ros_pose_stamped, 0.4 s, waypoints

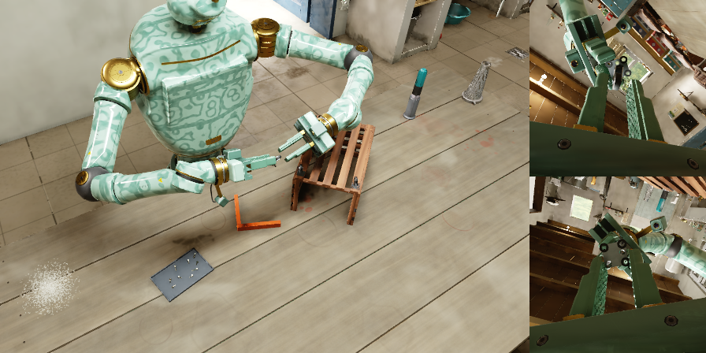R 537 -20 287, 9 98 -15, -87 0 -50, 23. L 540 34 288, 8 -99 -15, 86 14 -49, 20. Base. Camera 1195 -448 1038, -59 37 -72, 53 85 1
right_pose: {position: {x: 0.5367, y: -0.0201, z: 0.2868}, orientation: {x: -0.639, y: 0.407, z: 0.298, w: 0.580}}
right_gripper: {position: 0.0234}
left_pose: {position: {x: 0.5404, y: 0.0336, z: 0.2879}, orientation: {x: 0.356, y: 0.670, z: -0.549, w: 0.352}}
left_gripper: {position: 0.0199}
base: {forward: 0.0000, left: 0.0000, turn_left: 0.000}

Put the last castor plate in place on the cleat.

right_pose: {position: {x: 0.5367, y: -0.0201, z: 0.2867}, orientation: {x: -0.639, y: 0.407, z: 0.298, w: 0.580}}
right_gripper: {position: 0.0205}
left_pose: {position: {x: 0.5415, y: 0.0292, z: 0.2886}, orientation: {x: 0.359, y: 0.668, z: -0.551, w: 0.349}}
base: {forward: 0.0000, left: -0.0001, turn_left: 0.000}
